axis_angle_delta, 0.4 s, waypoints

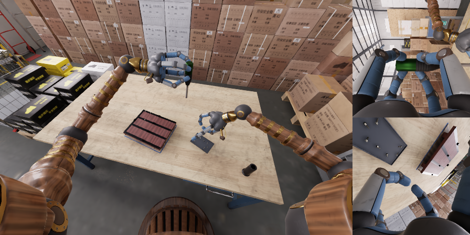R 620 -170 133, 22 62 -75, 53 56 63, 9, tips 0 -14 163, 145 0 158, 0 14 163, -146 0 158. L 641 -51 528, -18 -98 -1, -70 14 -70, 41, tips 0 32 177, 31 1 177, -1 -29 177, -29 -1 177. Base. Head 0 50. Camera 114 -1 835, 64 0 -77, 0 -100 0

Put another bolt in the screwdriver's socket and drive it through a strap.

right position: -0.3 -0.3 -4.0; rotation: -0.74 -0.17 0.65 29.5; gripper: 1.2; thumb: 0.0 -0.1 0.0; index: 0.0 0.0 0.1; middle: 0.0 0.3 0.0; ring: -0.1 0.0 -0.1
left position: 0.0 0.0 0.1; gripper: 2.6; thumb: -0.3 -2.1 -1.0; index: -3.2 -1.9 -2.0; middle: 1.9 3.1 -1.9; ring: 3.2 1.9 -2.0
base: 0.0 0.0 0.0
head: -0.2 0.1
